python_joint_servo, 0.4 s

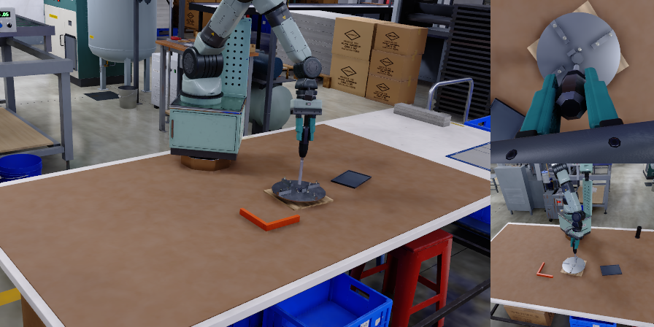R joints -40 33 31 120 -58 35 -78, 235 354 207, 27 6 -96, 23 -97 0, 29. Camera 1976 261 739, -94 -5 -35, -8 99 7
arm.servo_j([-0.695, 0.571, 0.538, 2.098, -1.019, 0.603, -1.360])
arm.gripper.move(0.029)

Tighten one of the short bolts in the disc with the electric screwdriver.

arm.servo_j([-0.702, 0.579, 0.527, 2.098, -1.035, 0.593, -1.345])
arm.gripper.move(0.000)
